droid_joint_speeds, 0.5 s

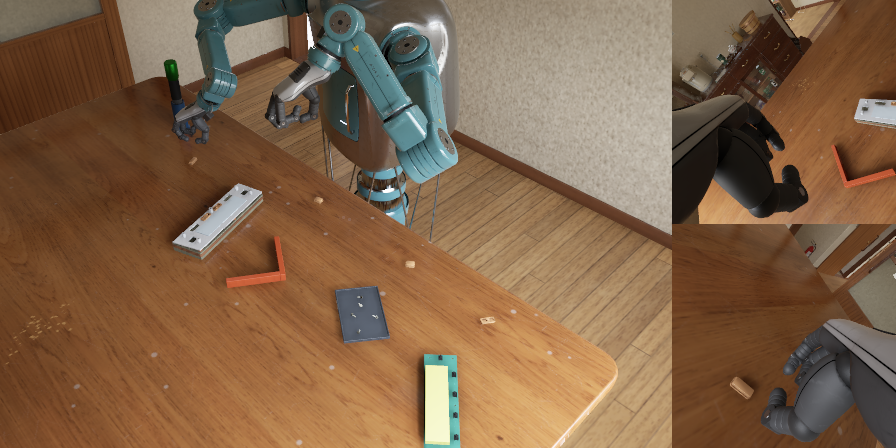R joints 82 40 -98 114 39 -100 125, 487 -220 49, 0 0 -100, 68 -73 0, 10, tips 18 29 106, 17 65 108, 6 43 74. L joints 75 63 -17 131 80 -115 49, 408 316 365, 0 0 -100, -100 0 0, 12, tips 18 -28 106, 17 -66 108, 6 -44 74. Torso joints 254. Base. Camera 850 1334 1044, -35 -68 -64, -88 47 -1

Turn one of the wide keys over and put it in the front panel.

[-0.15, -0.22, -0.02, -0.36, -0.10, 0.13, 0.01, 0.89, 0.000, 0.000, 0.000, 0.000, 0.000, 0.000, 0.000, 0.000, 0.000, 0.00, 0.00, 0.00, 0.00, 0.00, 0.00, 0.00, 0.88, 0.000, 0.000, 0.000, 0.000, 0.000, 0.000, 0.000, 0.000, 0.000, 0.000, 0.000, 0.000, 0.000]
